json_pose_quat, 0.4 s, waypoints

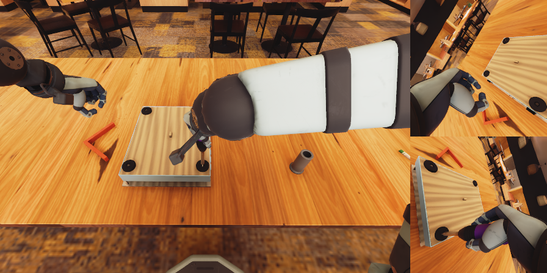R 421 13 204, 10 -17 -98, 87 50 0, 24, tips 6 11 104, 17 48 106, 4 47 106, -11 40 102. L 471 270 250, 0 0 -100, -96 26 0, 4, tips 14 -28 90, 15 -52 92, 6 -37 62, -8 -34 55. Base. Head 0 50. Camera 130 1 557, 64 0 -77, 0 -100 0
{"right": {"position": [0.421, 0.013, 0.204], "rotation": [0.085, 0.499, 0.861, -0.051], "gripper": 0.024, "thumb": [0.006, 0.011, 0.104], "index": [0.017, 0.048, 0.106], "middle": [0.004, 0.047, 0.106], "ring": [-0.011, 0.040, 0.102]}, "left": {"position": [0.471, 0.270, 0.250], "rotation": [0.003, 0.607, -0.795, 0.001], "gripper": 0.004, "thumb": [0.014, -0.028, 0.090], "index": [0.015, -0.052, 0.092], "middle": [0.006, -0.037, 0.062], "ring": [-0.008, -0.034, 0.055]}, "base": [0.000, 0.000, 0.000], "head": [-0.001, 0.872]}

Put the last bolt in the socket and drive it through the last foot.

{"right": {"position": [0.420, 0.013, 0.206], "gripper": 0.009, "thumb": [0.010, 0.036, 0.099], "index": [0.017, 0.035, 0.100], "middle": [0.004, 0.038, 0.102]}, "left": {"position": [0.471, 0.269, 0.250], "thumb": [0.014, -0.027, 0.090]}}
